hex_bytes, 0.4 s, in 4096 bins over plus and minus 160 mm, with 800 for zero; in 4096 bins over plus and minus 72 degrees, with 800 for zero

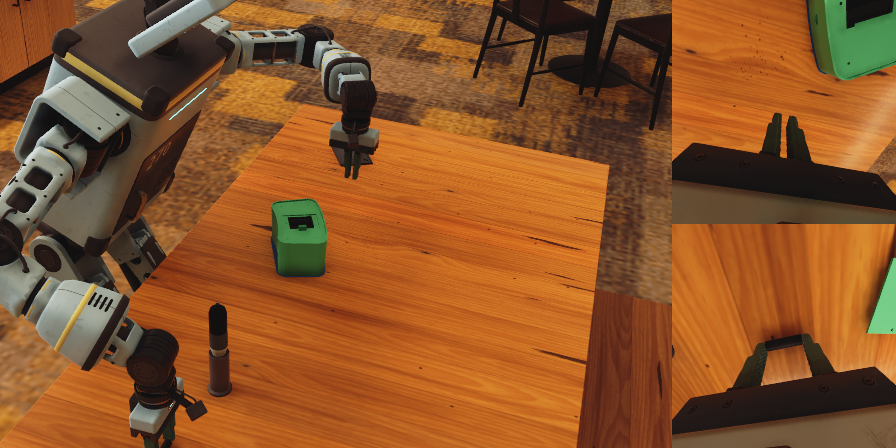R -241 1139 997, 1 100 0, -27 0 -96, 49. L 97 1010 1770, 0 100 0, -95 0 31, 9. Base. Camera 1923, 3 55 84, 100 -6 0

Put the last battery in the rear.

80E7F16B280480780EA437088027FD800800800E9F800800800
